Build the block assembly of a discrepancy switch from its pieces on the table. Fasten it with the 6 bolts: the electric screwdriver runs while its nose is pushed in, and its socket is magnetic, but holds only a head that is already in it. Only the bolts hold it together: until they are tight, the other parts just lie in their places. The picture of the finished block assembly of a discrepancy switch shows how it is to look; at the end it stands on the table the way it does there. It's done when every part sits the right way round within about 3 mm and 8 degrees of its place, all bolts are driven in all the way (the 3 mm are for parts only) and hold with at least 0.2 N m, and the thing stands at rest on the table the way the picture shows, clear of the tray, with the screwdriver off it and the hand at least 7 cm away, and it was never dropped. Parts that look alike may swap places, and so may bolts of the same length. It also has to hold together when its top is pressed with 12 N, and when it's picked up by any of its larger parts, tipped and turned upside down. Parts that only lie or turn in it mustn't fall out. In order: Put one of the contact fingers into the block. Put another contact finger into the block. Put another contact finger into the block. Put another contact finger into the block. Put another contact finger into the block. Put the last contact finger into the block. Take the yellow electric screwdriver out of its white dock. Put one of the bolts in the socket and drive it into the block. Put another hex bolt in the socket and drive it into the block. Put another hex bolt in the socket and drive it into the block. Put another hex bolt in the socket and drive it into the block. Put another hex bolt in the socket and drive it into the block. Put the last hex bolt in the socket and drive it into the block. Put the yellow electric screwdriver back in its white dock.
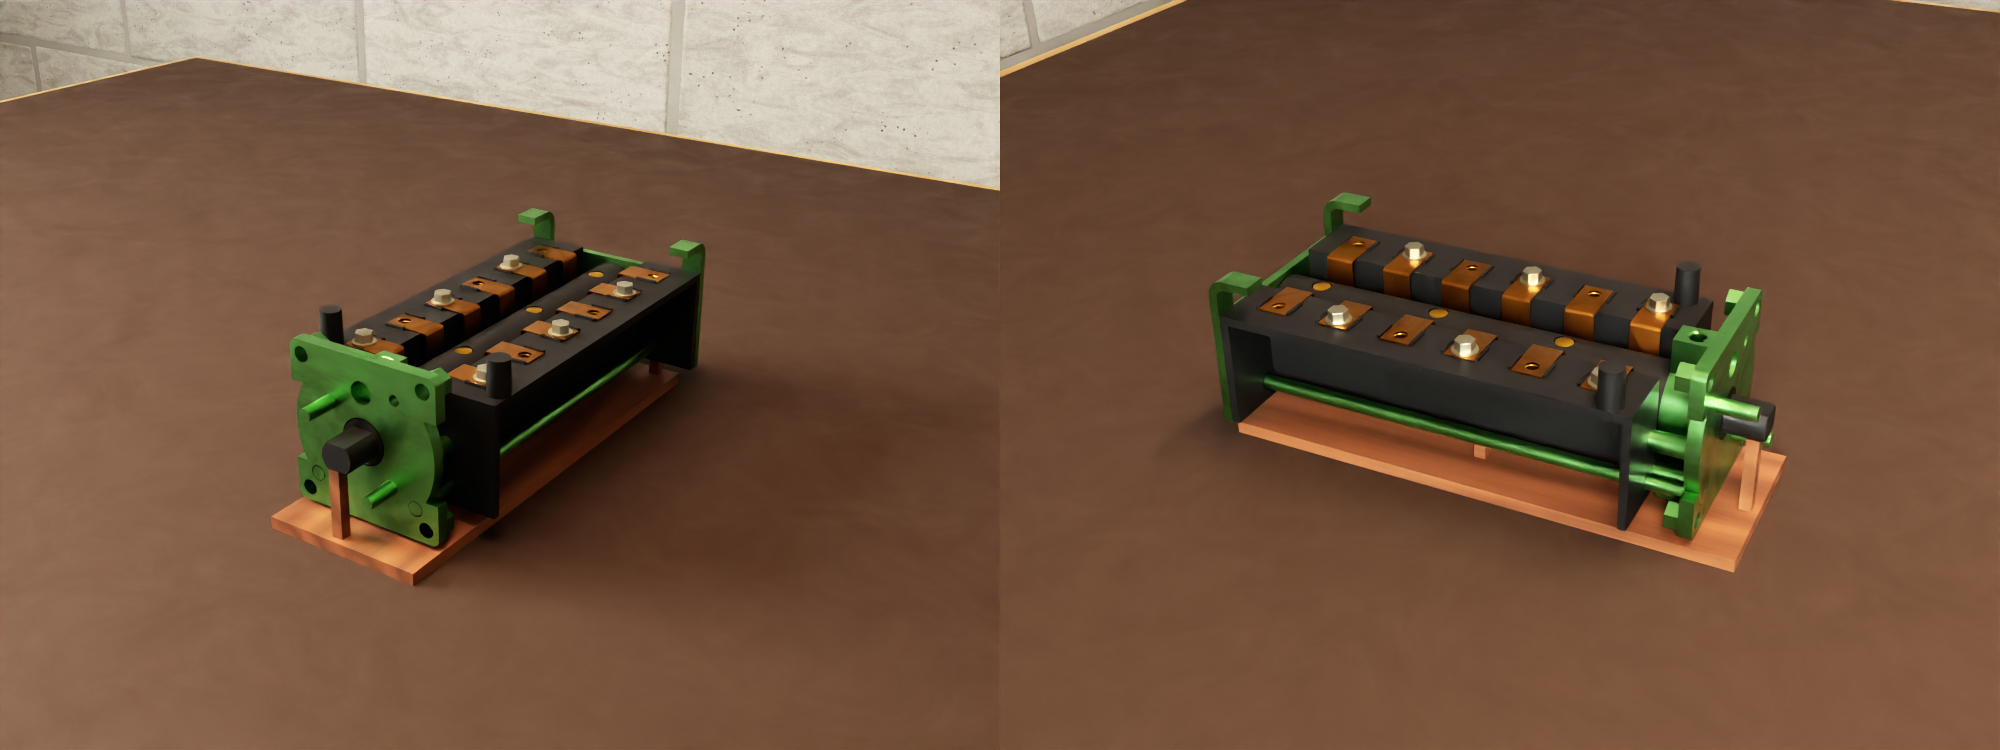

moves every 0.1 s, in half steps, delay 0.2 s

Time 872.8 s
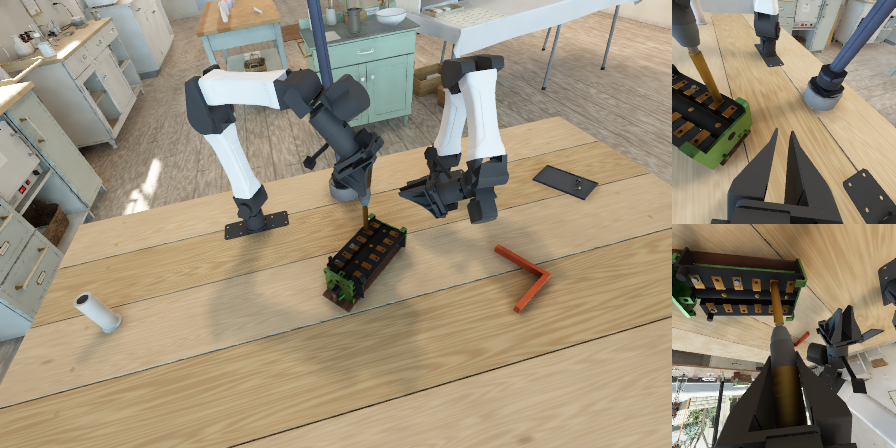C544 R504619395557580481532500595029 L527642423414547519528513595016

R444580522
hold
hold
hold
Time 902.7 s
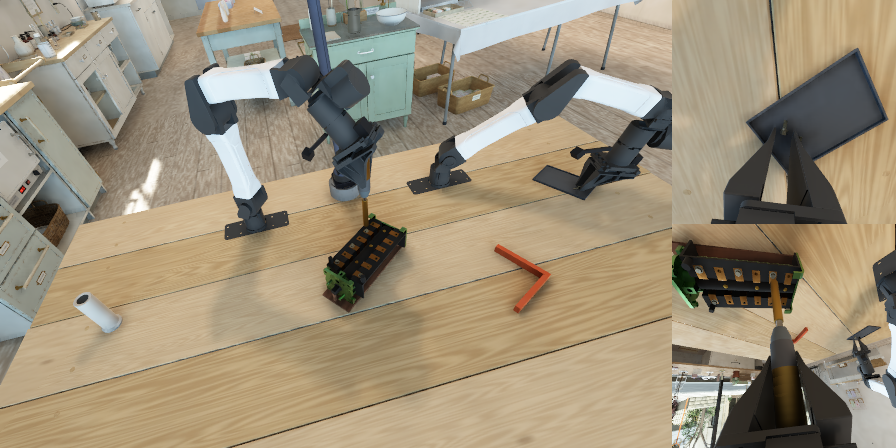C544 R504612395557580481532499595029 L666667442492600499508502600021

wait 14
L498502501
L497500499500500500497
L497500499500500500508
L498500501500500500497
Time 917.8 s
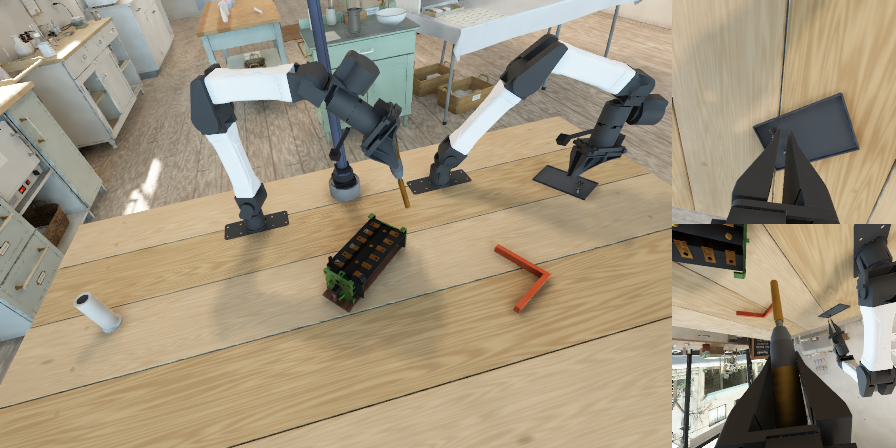C544 R523609406578561486517501599029 L656656443499598481502519598012

L497494508495566489500
L502496506495566489500
L506494504494566487500
L510494502494564485500
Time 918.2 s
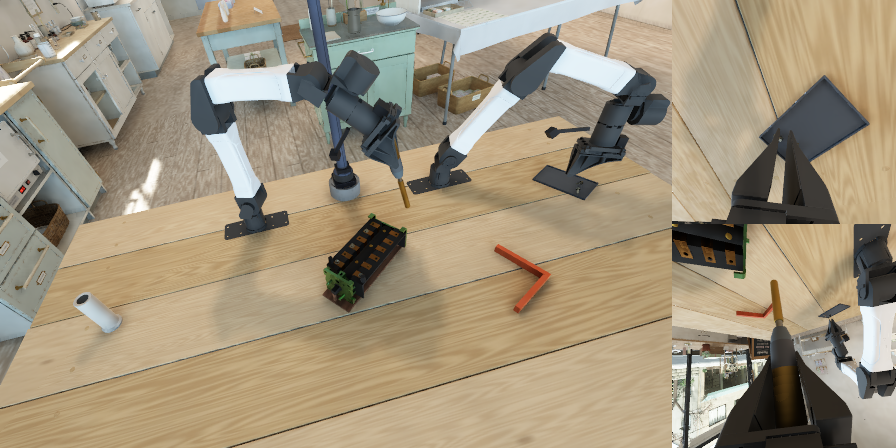C544 R523609406578561486517501599029 L655656445498598480541519589012

L512494502495564485500
L511492500495564485500
L511492495494566485500
L511492495494566485500
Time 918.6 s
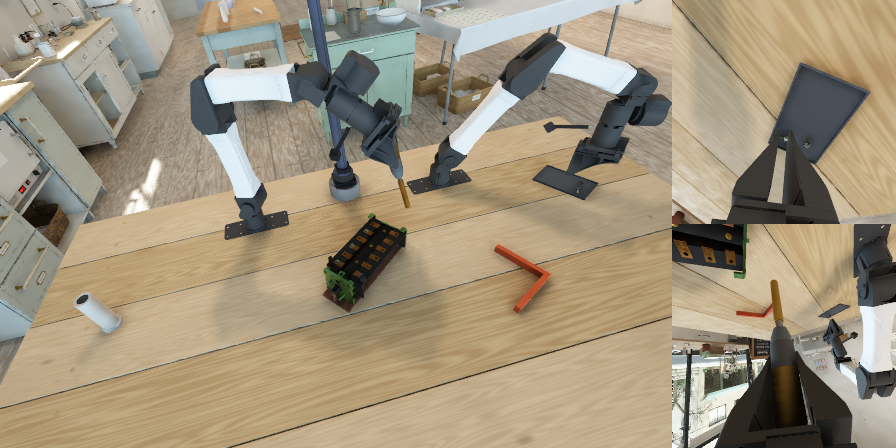C544 R523609406578561486517501599029 L656655445497598478572517567012

L513494494494566485500
L515494494494564485500
L513494490494564485500
L514492487495564483500
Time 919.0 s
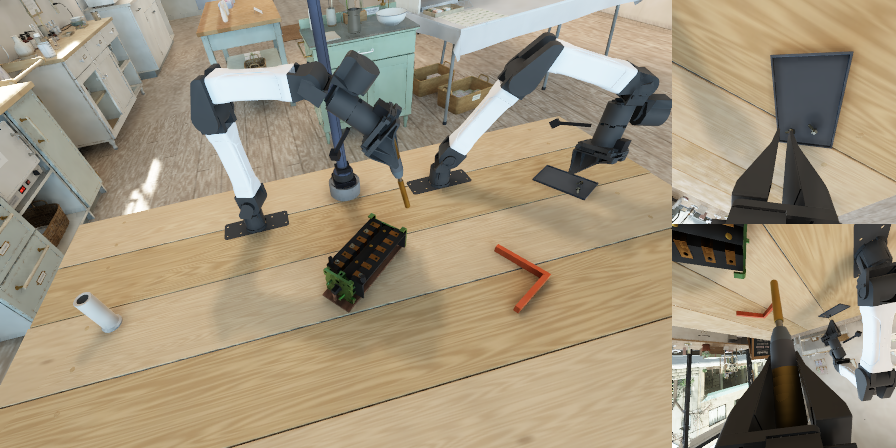C544 R523609406578561486517501599029 L659655445497597476593512534012

L514490483495566483500
L515492480493566483500
L516496478493562483500
L516498478493558483500
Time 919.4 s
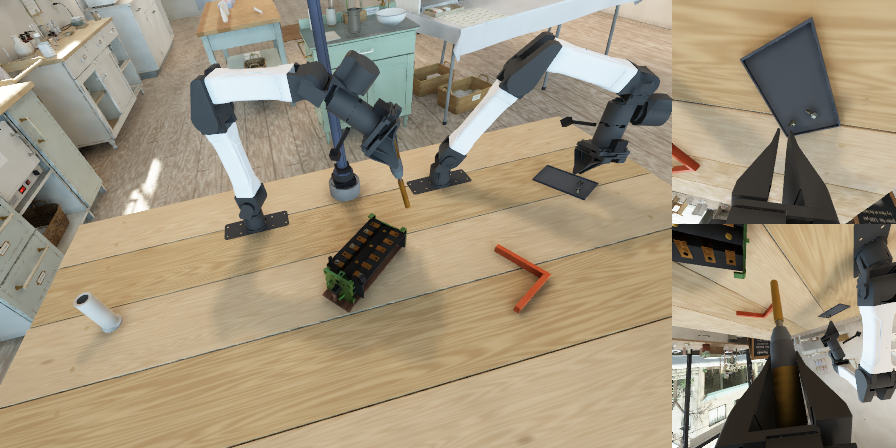C544 R523609406578561486517501599029 L661654443496597474600503496012

L514504477495548485500
L508512479497536488500
L502514484498522494500
L498512490
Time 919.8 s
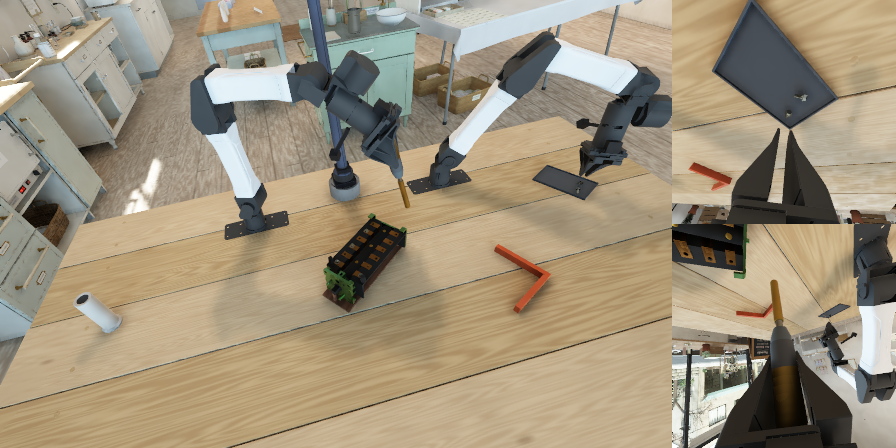C544 R523609406578561486517501599029 L664654439496596473593494465012

hold
hold
L498502496
hold
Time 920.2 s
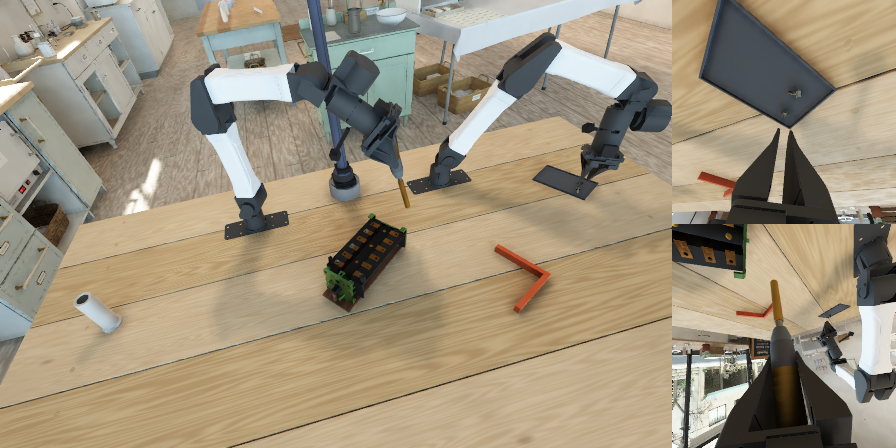C544 R523609406578561486517501599029 L664656438496596472591492459012

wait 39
L500502496
L499506494
L496518491
L493530490498504501500
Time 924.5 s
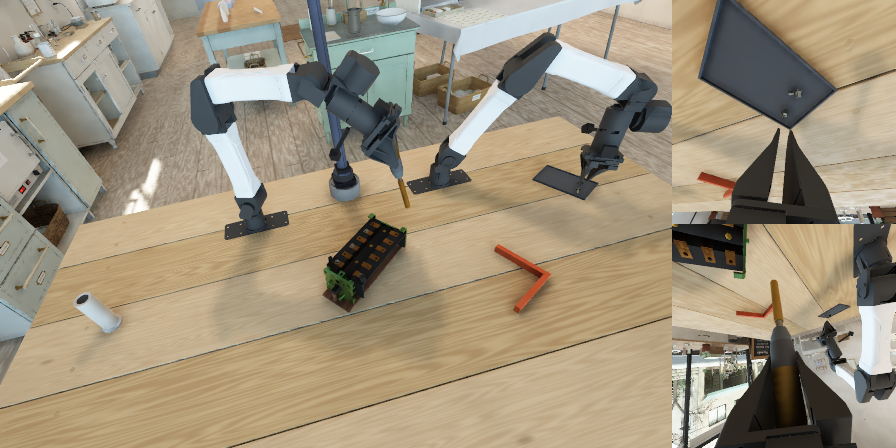C544 R523609406578561486517501599029 L664657438496596472591492459012

L492540491498506501500
L493544490
L493542490501504502500
L493536490
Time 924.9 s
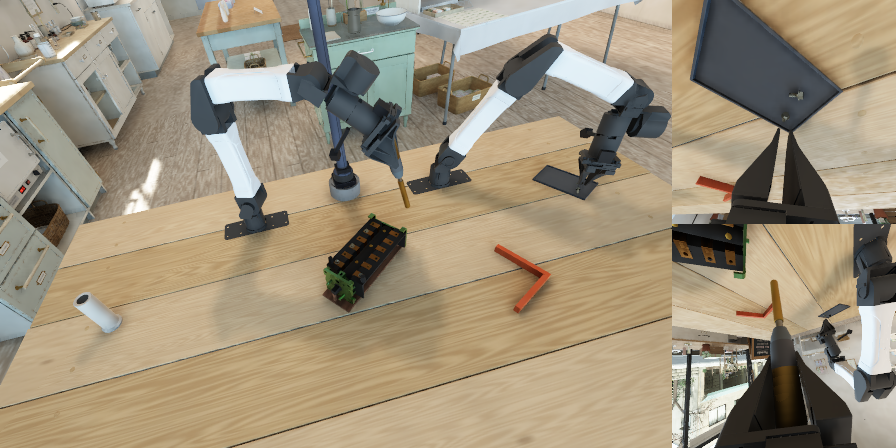C544 R523609406578561486517501599029 L663661437495596472590492457012

L495526493
L496516495
L497510497
hold
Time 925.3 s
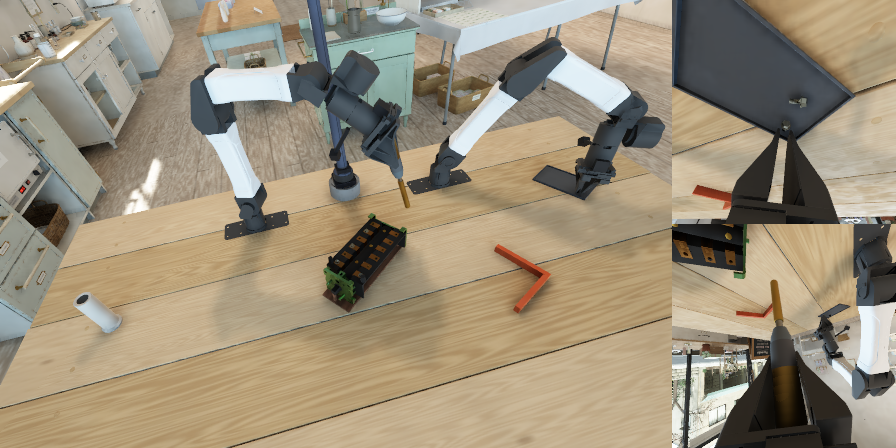C544 R523609406578561486517501599029 L663666436495596472590492456012

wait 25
L497508499
L498504501
L498502501500500500497
hold
L499502498500500500497
hold
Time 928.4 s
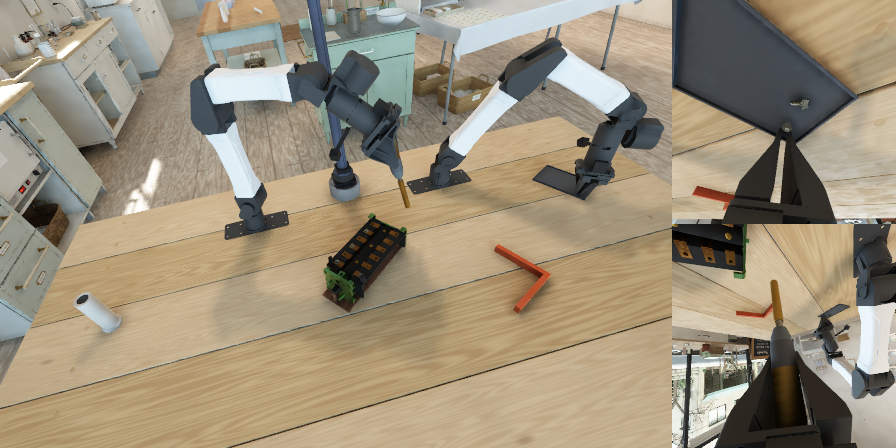C544 R523609406578561486517501599029 L662666436495596472590492456008

L506502498
hold
hold
hold
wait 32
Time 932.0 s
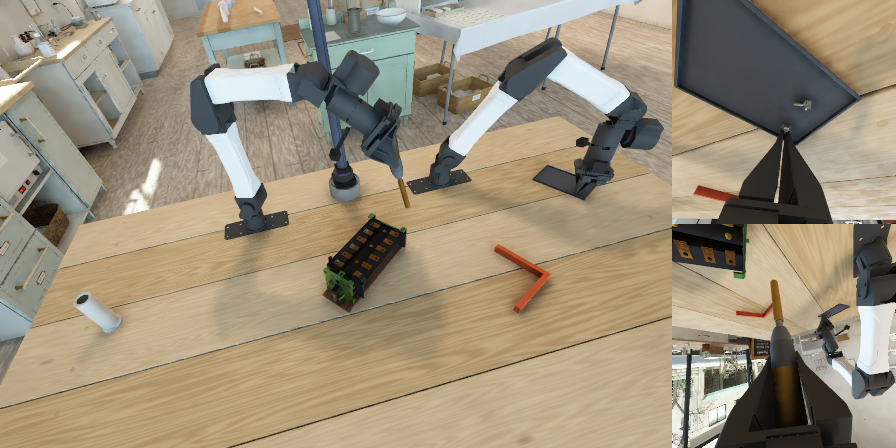C544 R523609406578561486517501599029 L662666436494596473590494457004

hold
L504498498
L500492500500500500500
L497482493
L491470484499498503500
L476466469496490506500
L452468451495484513500
L429478433496478521500
L412486423497474528500
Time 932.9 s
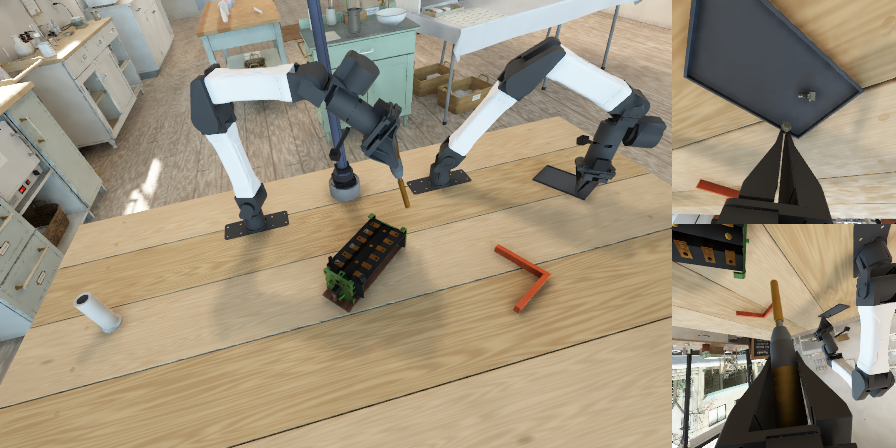C544 R523609406578561486517501599029 L658663433491596472591497459004

L397494423499470533500
L388496424503468536500
L382494429505468537500
L382494436510468537500
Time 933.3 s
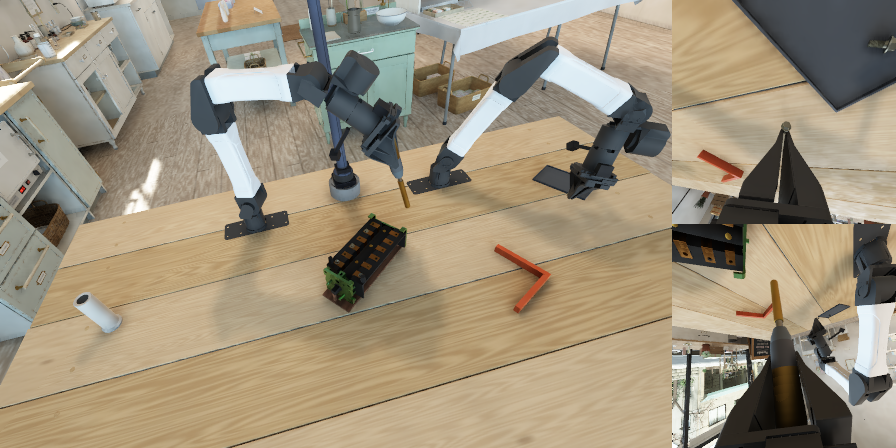C544 R523609406578561486517501599029 L644661421480593469596512474004

L377492442512470538500
L373492444515470539500
L371490449519470540500
L372490456522470541500
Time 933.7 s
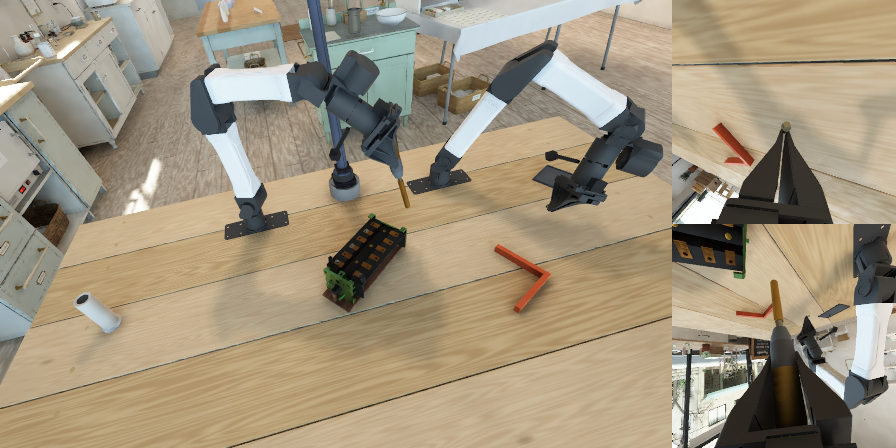C544 R523609406578561486517501599029 L624660410466589469594534493004

L371488465528470540500
L371488469531470541500
L367484475536470539500
L368480481541470539500
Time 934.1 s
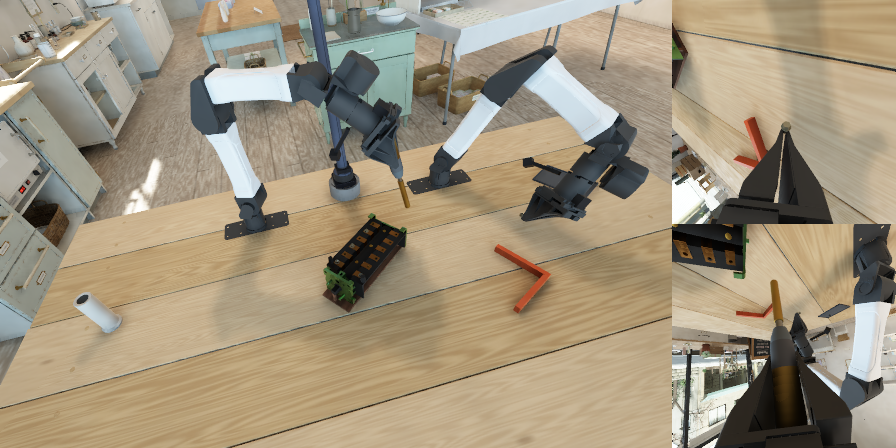C544 R523609406578561486517501599029 L602659402451583474583554515004

L366478488545472537500
L369478494548472536500
L374480501552474534500
L378482505557476532500
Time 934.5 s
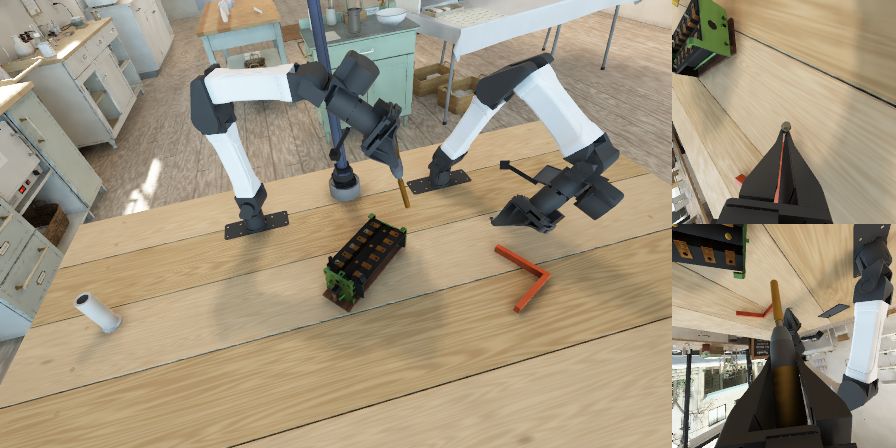C544 R523609406578561486517501599029 L580656399437576483565563542004

L386484508560478528500
L389490511561478526500
L394494518564478522500
L399494522565480520500
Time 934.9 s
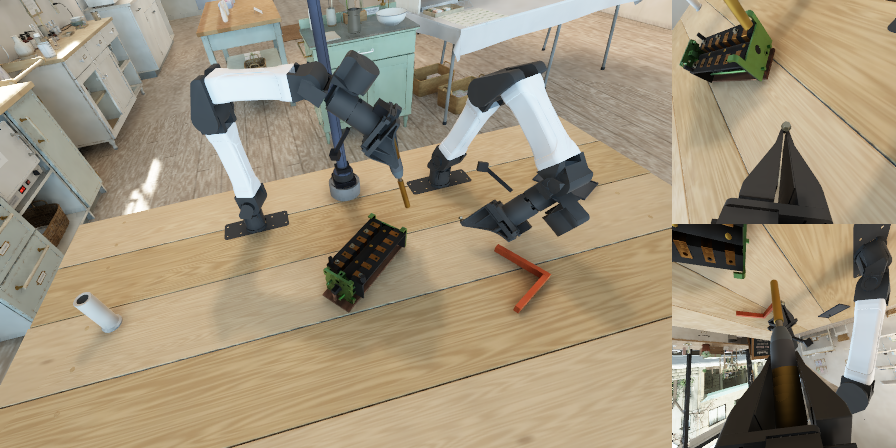C544 R523609406578561486517501599029 L560653399426567496546555570004

L406494526565484515500
L413496527562486512500
L424494526552488508500
L434492524539492505500
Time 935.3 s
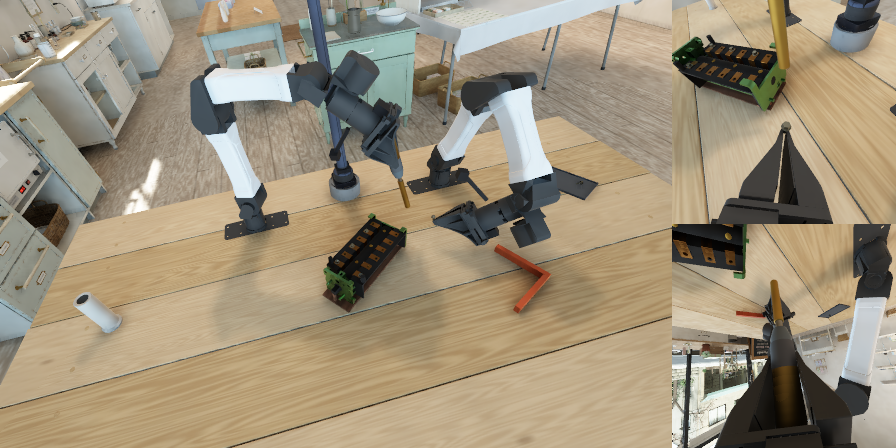C544 R523609406578561486517501599029 L543652403419558511532528590004

L451492517525496502500
L470492511512498502500
L485494505
L493496503
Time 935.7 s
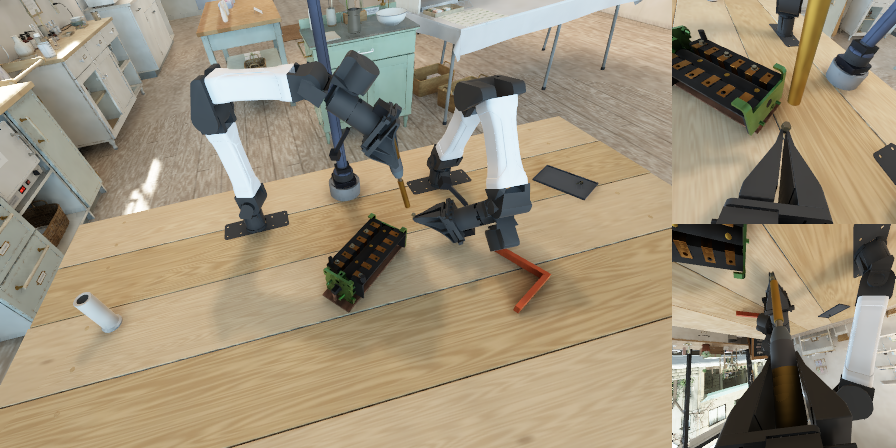C544 R523609406578561486517501599029 L532651406417552520528508596004

hold
hold
hold
hold
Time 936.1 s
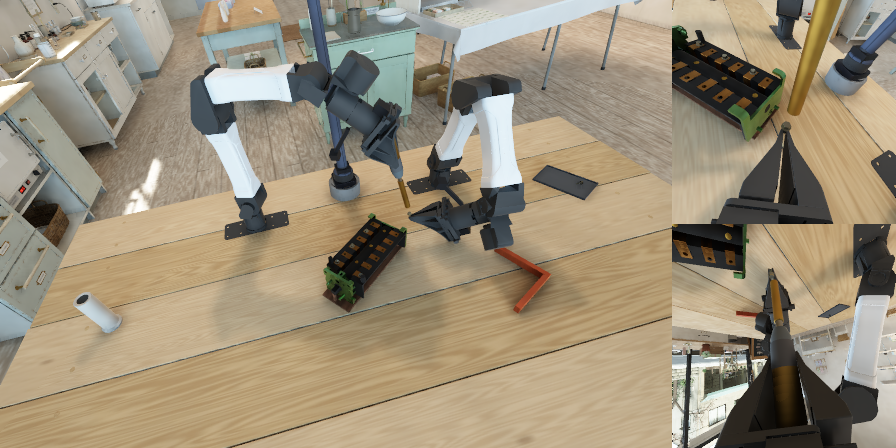C544 R523609407578561486517501599029 L531651407417552520527507596004

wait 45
L498496501
R514464496 L496492502
L495486504500500500500
L496478506
R514464498 L496476506501500497500
L495480504
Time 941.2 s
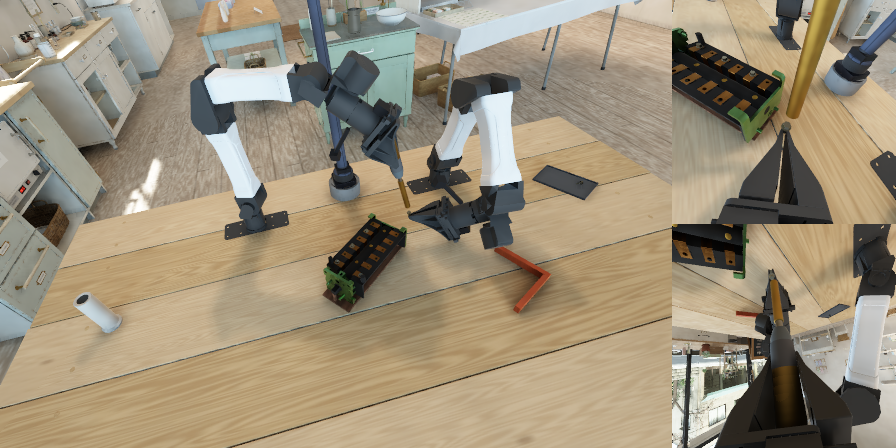C544 R523609406578561486517501599029 L531649407417552520527508596004

L496486502499500498500
L499488498
L499488498496500500500
L499488498496500500500
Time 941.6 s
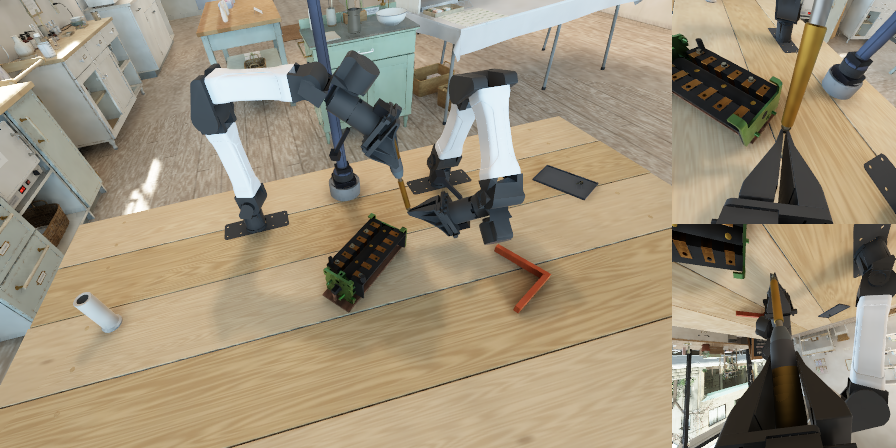C544 R524609406578561486517501599029 L531647408417553519527507596004

L499488498
R515462495 L497484499496500502500
R517460495 L497482499494498502500
R520458496496500482500 L496478500
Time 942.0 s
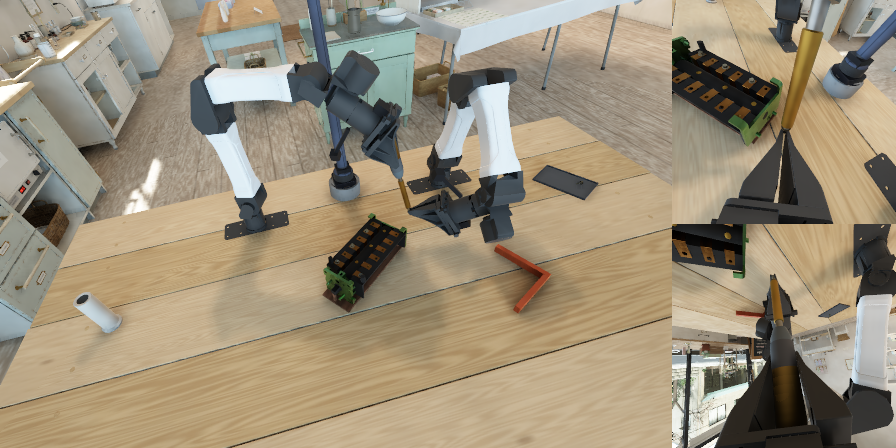C544 R524609406578561486517501599029 L531646408418554519528509596004

R522458495496500480500 L494478501497498503500
L494482501500498504500
hold
hold
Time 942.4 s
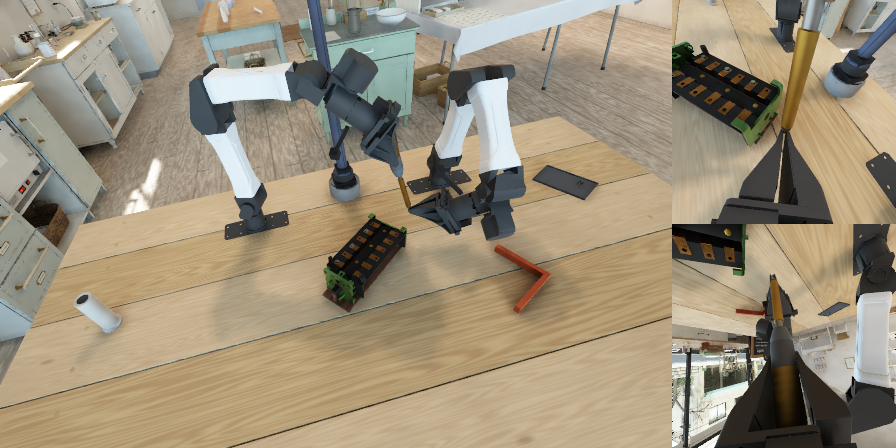C544 R523607406579560486517501599029 L531645407418554517527512595004

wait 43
R522468495495500485500 L494484501502498506500
R521474493496500486500 L494484501503496507500
R524478490499500492500 L493482499
R529480492499500498500 L491480500504496509500
R535484489501500506500
R535488489501500513500 L491478500
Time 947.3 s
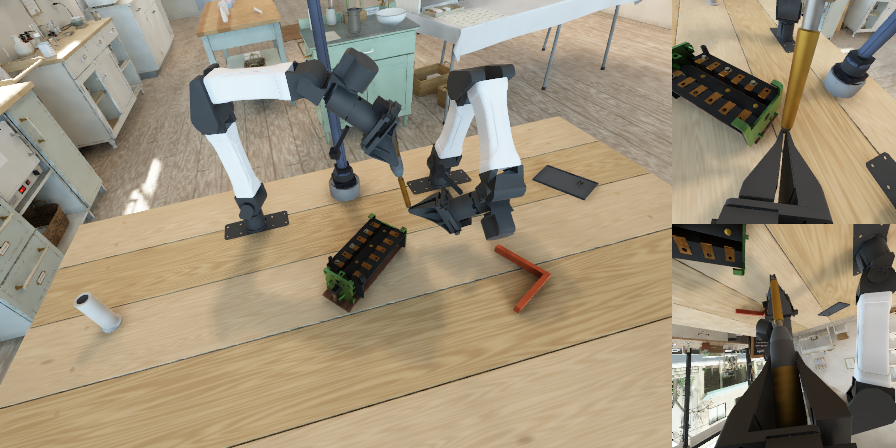C544 R524607406578562486517501599029 L531645407418554517527512595004

R535492491502500514500 L491476500505496511500
R530496489501500513500 L491474500
R522506490501500513500 L489468500506494513500
R513518494502500514500 L488462498507492517500
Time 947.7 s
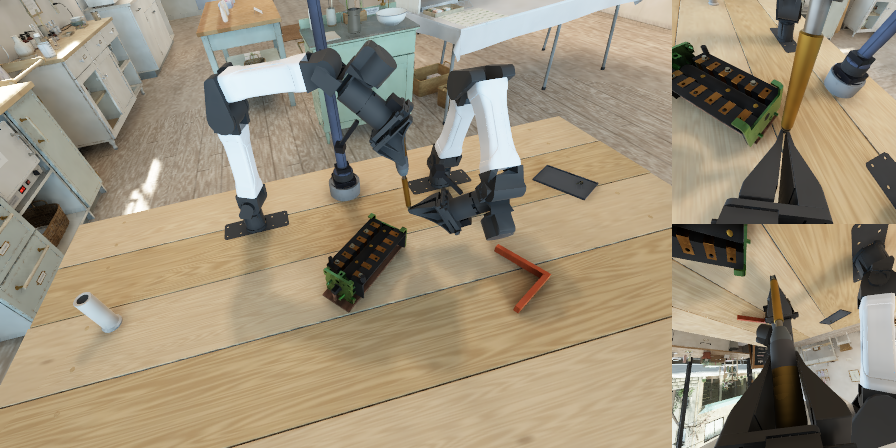C544 R527607405571570487517501599029 L531645407418554517527512595004

R504528494503502516500 L486456497508492518500
R495540498502500519500 L483448496510490522500
R483556496504502524500 L484438494511488526500
R472576497505502533500 L482426493513484529500
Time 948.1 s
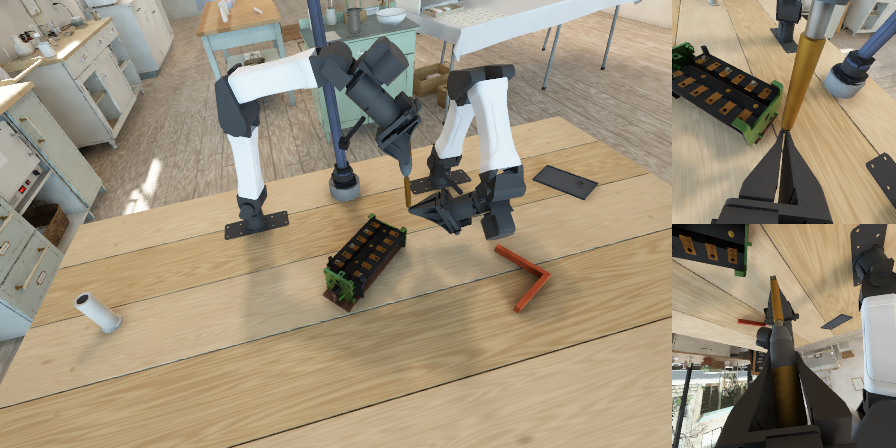C544 R529607405567573488516501599029 L531644407417554517527512596004

R471578499506502534500 L479424492514486531500
R474572500505502533500 L478430494511486530500
R485546500505500522500 L487450495507490521500
R504516498502500510500 L495472498502494510500
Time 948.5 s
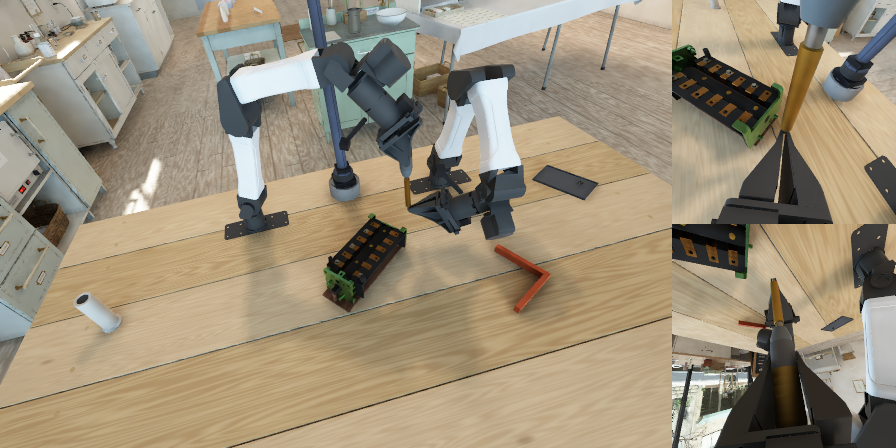C544 R529608405566574488517501599029 L530643407416552517526511596004

R513496499502500504500 L498486501500498504500
R514482498502500499500 L499496503498500501500
R514468496499500494500 L499500503500502500500
R514458503497498488500 L499500503499502498500
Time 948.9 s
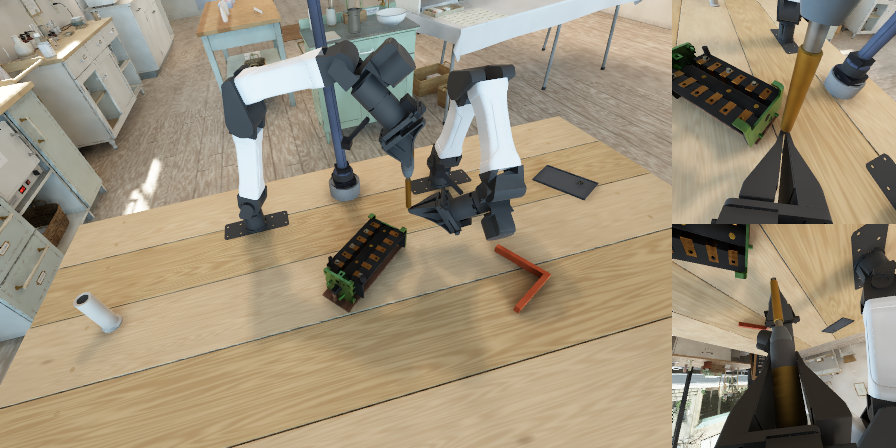C544 R530608404564576489517500599029 L531645407418554516527512596004

R514452498497500484500 L503504501
R514450498 L503506501498502496500
L503508501
R514452498496500482500
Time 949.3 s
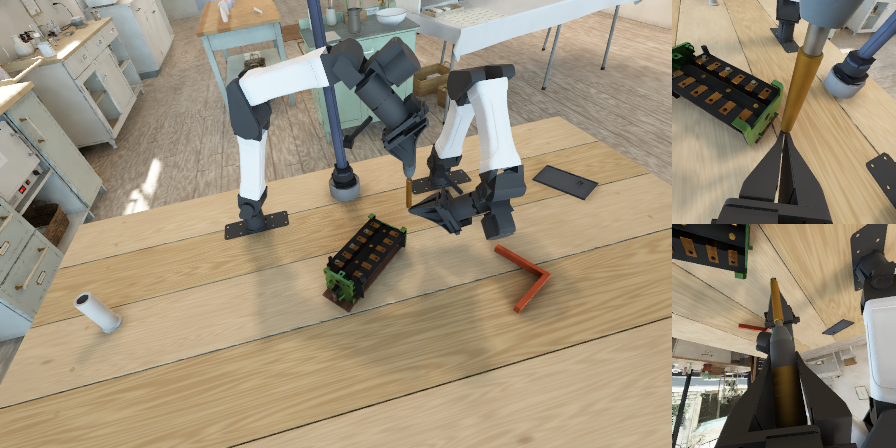C544 R531607405564577490516500599029 L531645407418555517527512595003

hold
hold
hold
hold
hold
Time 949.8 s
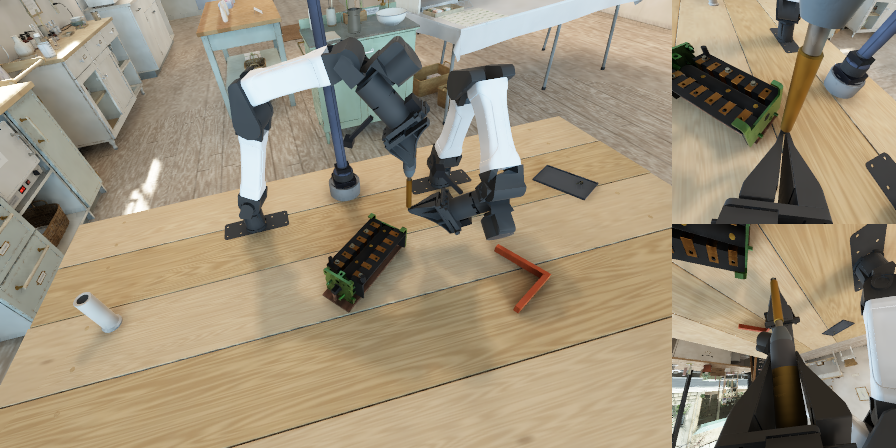C544 R531607405563577490516500599029 L531645407418555517527512596003

hold
hold
hold
hold
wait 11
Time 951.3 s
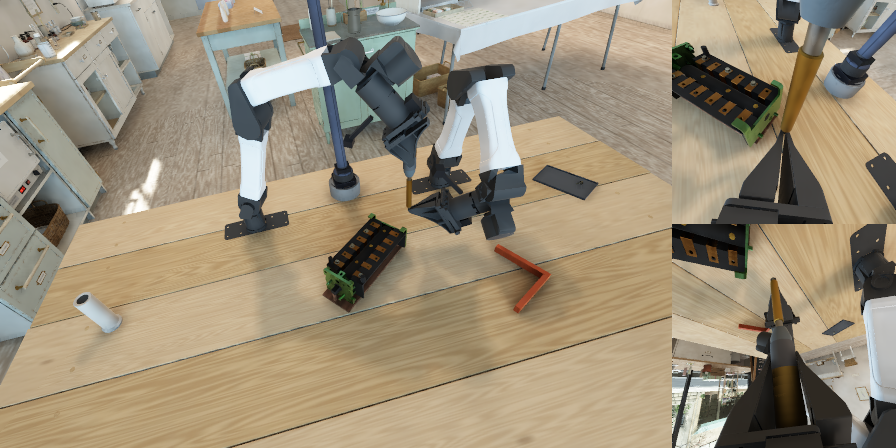C544 R531607405563577490516500599029 L531645407418555517527512596003

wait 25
L503508501498502496512
L503504501499500498500
L502500499500500500500
hold
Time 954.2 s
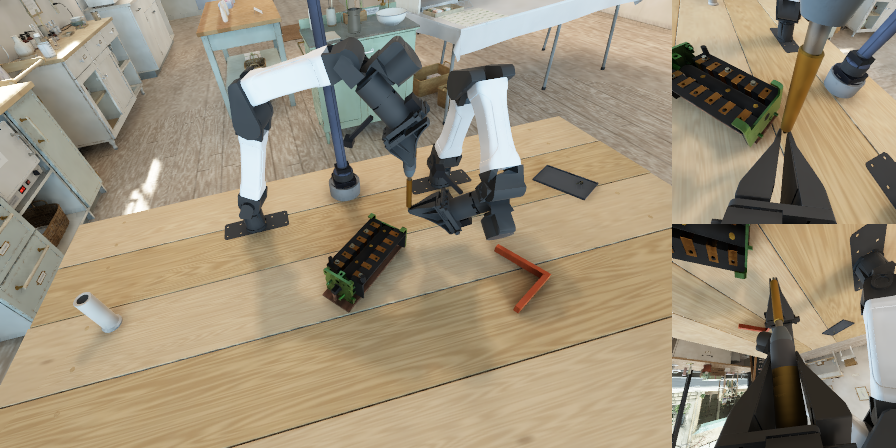C544 R531607405563577490516500599029 L531645407418555516527512596016

hold
R512464497497500484500
R512472497497500488500 L500500500500500500500
hold
R509470492
R505464482498504490500 L499500498
R499458472498506490500
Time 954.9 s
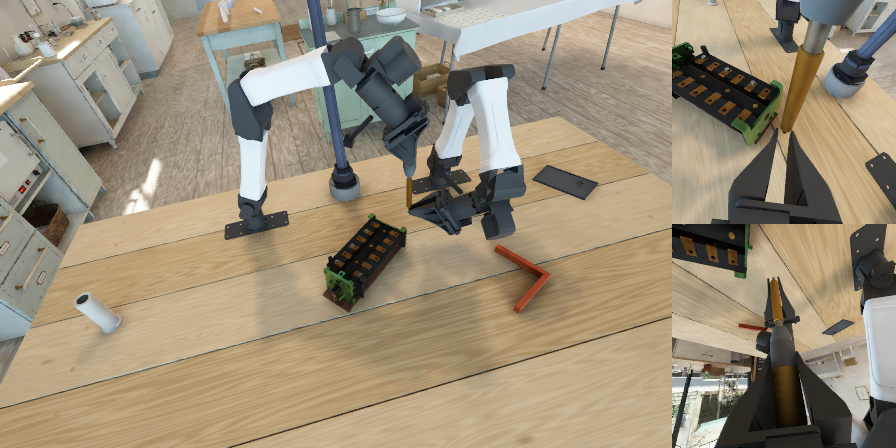C544 R531607405563577489516500599029 L531645407418555517527512596016

R488458448497512488500
R474464424496520486500
R460472408497524488500
R447478403497528488500
